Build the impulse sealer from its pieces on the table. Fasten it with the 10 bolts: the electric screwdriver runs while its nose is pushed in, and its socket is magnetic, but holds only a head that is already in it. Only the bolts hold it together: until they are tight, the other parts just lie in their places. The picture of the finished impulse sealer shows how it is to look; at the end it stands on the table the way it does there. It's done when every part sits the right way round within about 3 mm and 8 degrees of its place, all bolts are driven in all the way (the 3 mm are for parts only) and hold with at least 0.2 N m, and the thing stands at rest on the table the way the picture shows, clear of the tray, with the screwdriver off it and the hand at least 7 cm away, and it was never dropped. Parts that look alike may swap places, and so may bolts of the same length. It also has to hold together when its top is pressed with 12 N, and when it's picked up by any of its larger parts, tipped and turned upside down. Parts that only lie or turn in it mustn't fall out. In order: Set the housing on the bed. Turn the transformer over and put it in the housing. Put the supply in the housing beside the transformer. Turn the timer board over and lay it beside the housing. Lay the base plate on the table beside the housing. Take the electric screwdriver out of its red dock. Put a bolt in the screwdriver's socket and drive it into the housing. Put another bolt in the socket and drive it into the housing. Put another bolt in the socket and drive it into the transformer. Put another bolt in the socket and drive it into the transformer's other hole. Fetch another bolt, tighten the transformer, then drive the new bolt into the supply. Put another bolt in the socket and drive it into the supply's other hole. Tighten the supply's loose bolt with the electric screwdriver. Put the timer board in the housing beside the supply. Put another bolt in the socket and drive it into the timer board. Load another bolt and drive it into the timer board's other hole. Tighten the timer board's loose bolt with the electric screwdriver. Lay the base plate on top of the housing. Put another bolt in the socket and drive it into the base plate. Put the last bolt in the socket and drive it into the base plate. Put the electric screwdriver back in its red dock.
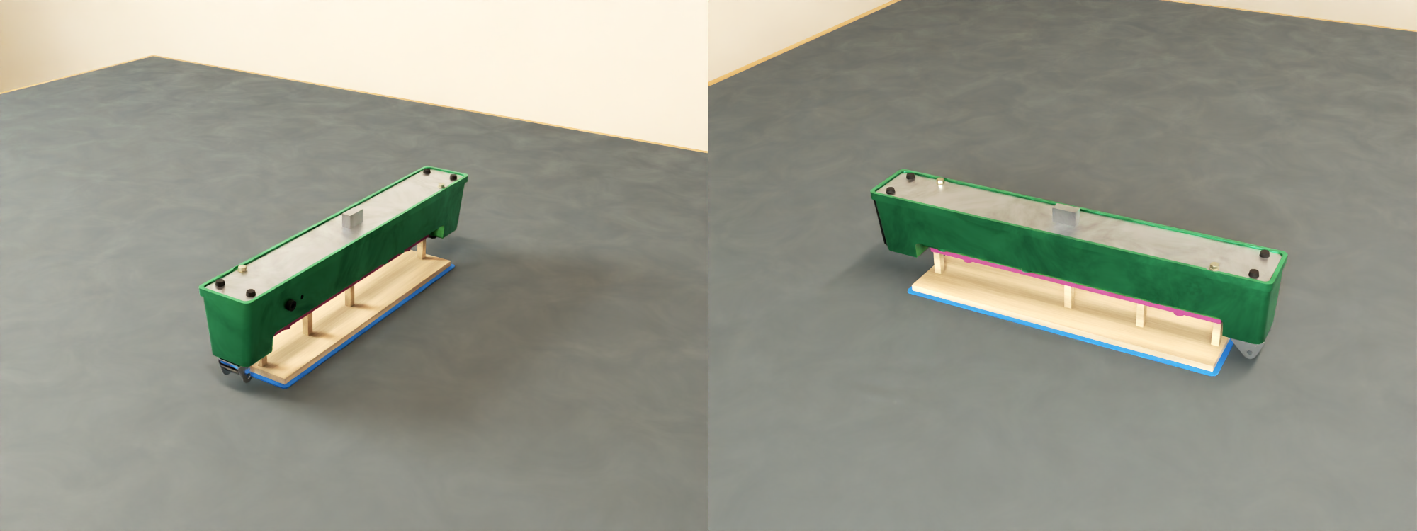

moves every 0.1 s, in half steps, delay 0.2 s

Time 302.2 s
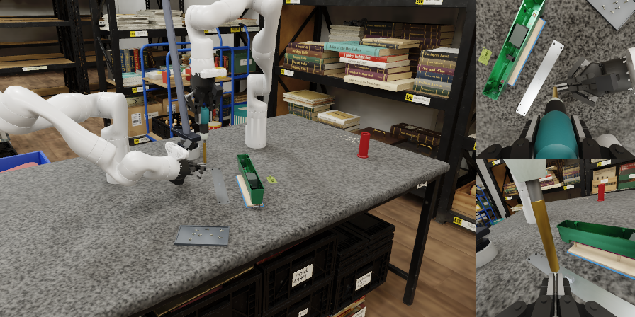C522 R470642565555532577577517439002e363572488 L473599567499600500421500438037e525507624

L497500501498530499500e511508489
L498500499500550500500
L500498500500558500500
L500498500500558500500
L500498500500558500500
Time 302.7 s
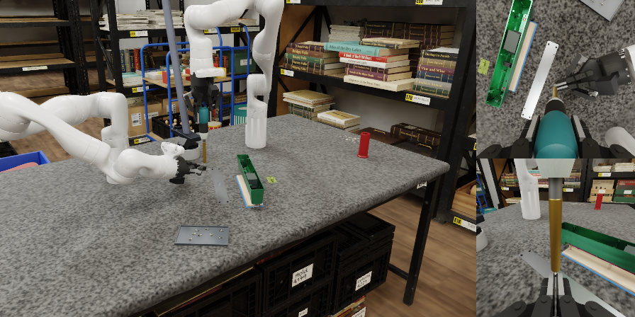C522 R470642565559532574578500438002e358576489 L472598567500600500411500455037e527508623

L500500500500558500500
L500498500500560500500e519518480
L499498502500570500500e535536462
L500498500500570500500e541548452
L501498498500520500500e513516484
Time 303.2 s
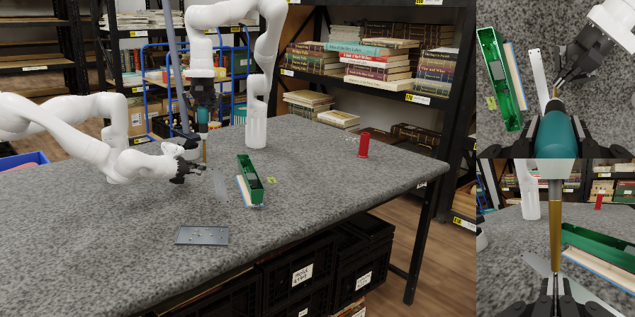C522 R470641565559532574578501438002e358576489 L472598568500600500400500509037e531511619

L501498498500458500500e473472528
L500498500500426500500e450448553
L499498502499420497500e440450558
L500498500499430497500e446462547
L499496502499460497500
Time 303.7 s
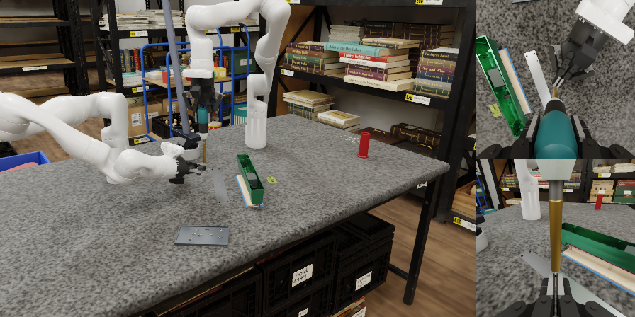C522 R470642565559531574578500437002e358576489 L472599567499600501400499508037e531511619

R501500498 L500498500
hold
L500498500500500500500
hold
hold
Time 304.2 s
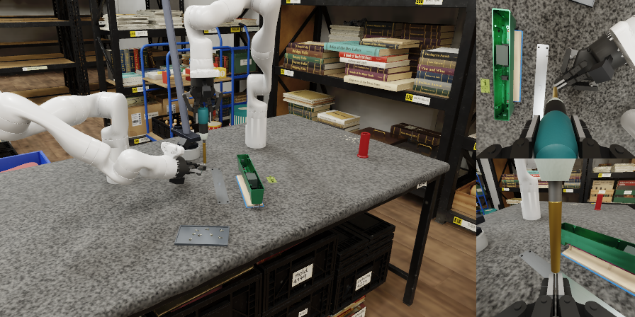C522 R470642565559532574578500438002e358576489 L472599567500600500403500476037e524506625

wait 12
R500500500500500500506
hold
R500502500498500499514
R500502500498500499505
R498498499500500500495
R492494493
